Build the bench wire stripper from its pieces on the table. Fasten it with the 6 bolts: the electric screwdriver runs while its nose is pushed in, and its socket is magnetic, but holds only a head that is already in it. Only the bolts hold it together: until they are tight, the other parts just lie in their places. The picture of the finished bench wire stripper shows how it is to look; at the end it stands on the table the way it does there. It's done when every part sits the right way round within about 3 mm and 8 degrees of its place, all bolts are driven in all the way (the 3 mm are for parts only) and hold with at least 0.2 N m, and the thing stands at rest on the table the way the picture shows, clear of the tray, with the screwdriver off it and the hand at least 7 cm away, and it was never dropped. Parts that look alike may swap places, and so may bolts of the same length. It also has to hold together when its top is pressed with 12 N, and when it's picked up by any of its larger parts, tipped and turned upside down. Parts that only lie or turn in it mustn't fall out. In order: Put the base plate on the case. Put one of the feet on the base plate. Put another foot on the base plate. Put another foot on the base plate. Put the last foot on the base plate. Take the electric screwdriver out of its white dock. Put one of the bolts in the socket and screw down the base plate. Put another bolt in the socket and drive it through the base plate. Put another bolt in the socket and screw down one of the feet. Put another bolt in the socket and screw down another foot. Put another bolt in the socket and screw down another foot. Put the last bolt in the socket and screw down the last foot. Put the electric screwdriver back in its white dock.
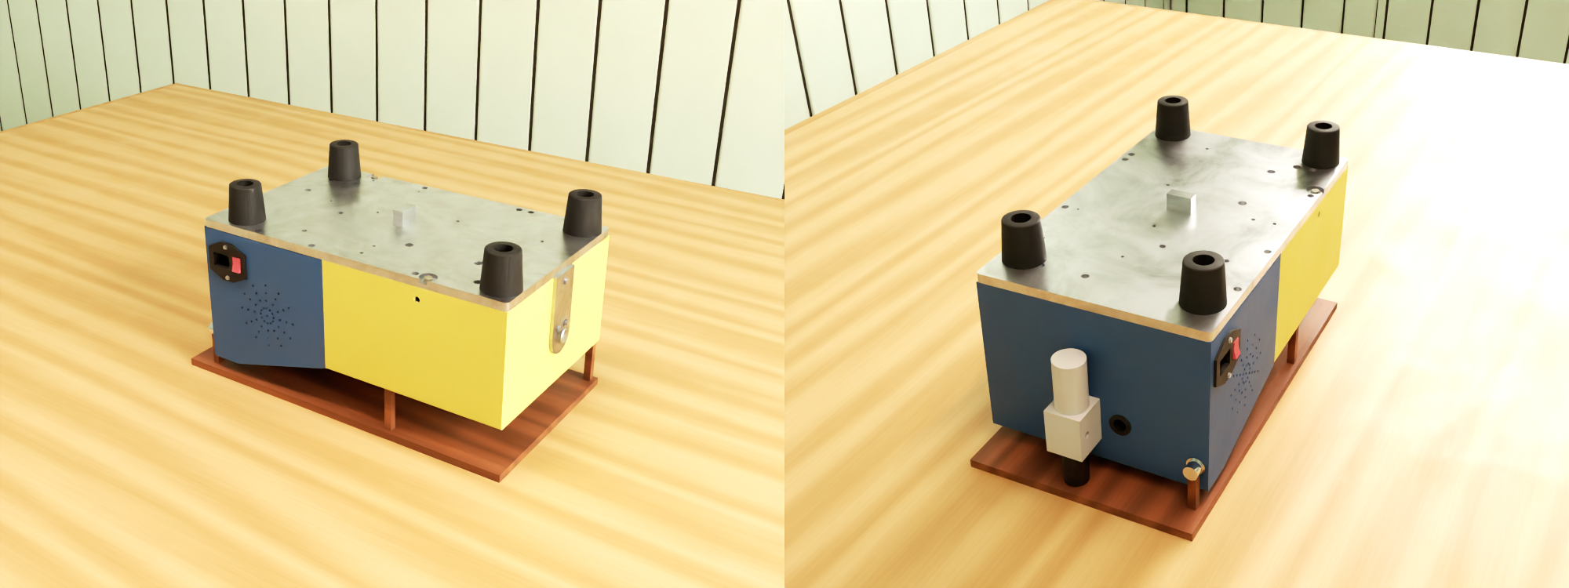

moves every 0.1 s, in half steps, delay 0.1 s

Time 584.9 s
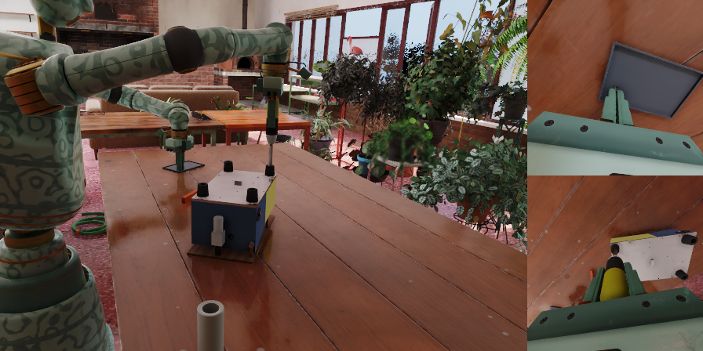C517 R507546520500600500488501401033e456499469 L422614633500600499551500586002e354541651

hold
hold
hold
hold
R500510500
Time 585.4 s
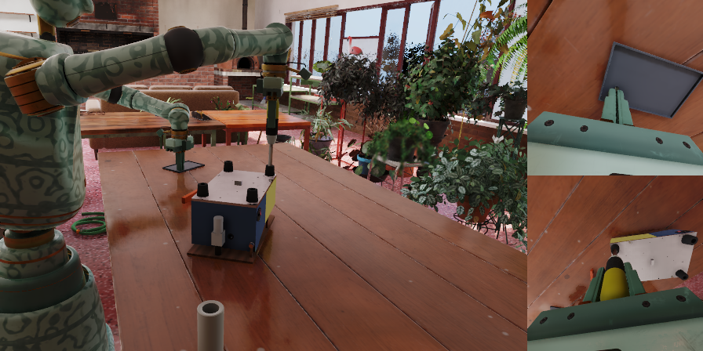C517 R507546520500600500488500401033e456499469 L422614633500600499551500586002e354541651

hold
hold
hold
hold
R500510500
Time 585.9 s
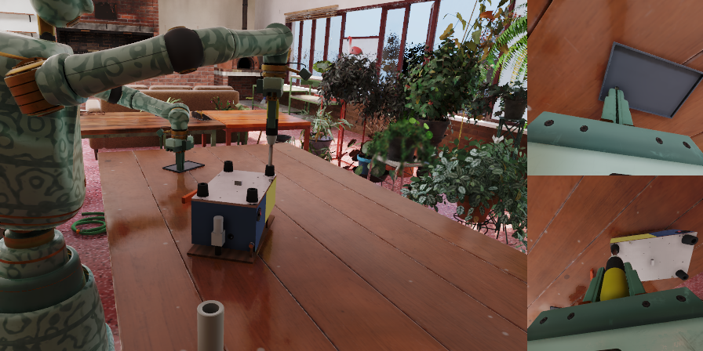C517 R507547520500600500488500401033e456500469 L422614633500600499551500586002e354541651

hold
hold
hold
R500510500
hold
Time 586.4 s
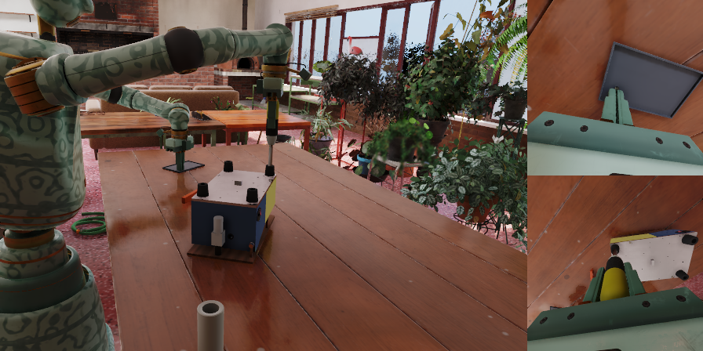C517 R507547520500600500488500401033e456500469 L422614633500600499551500586002e354541651

hold
R500510500
hold
hold
hold
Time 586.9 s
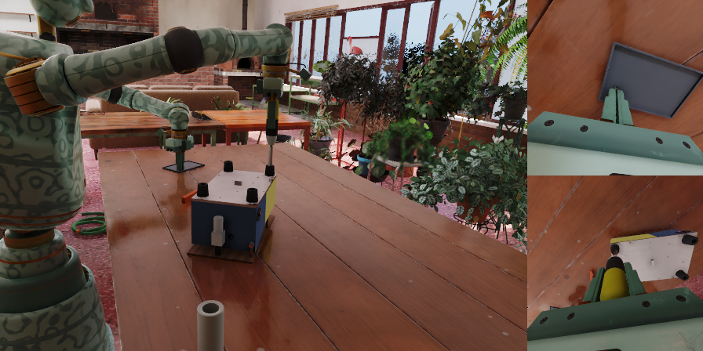C517 R507547520500600500488500401033e456500469 L422614633500600499551500586002e354541651

hold
hold
hold
Re497494499
hold
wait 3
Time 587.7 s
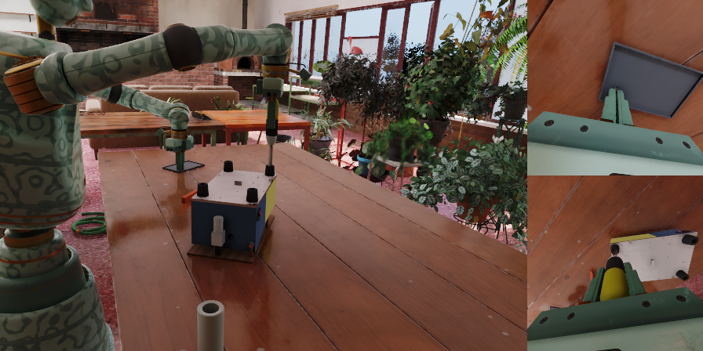C517 R507547520501600500488500401033e456498469 L422614633500600499551500586002e354541651

hold
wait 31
R500508500 L500496500
R500504500 L500488500
R500494500 L503478496499504498500
R499484498 L504468491496510497500
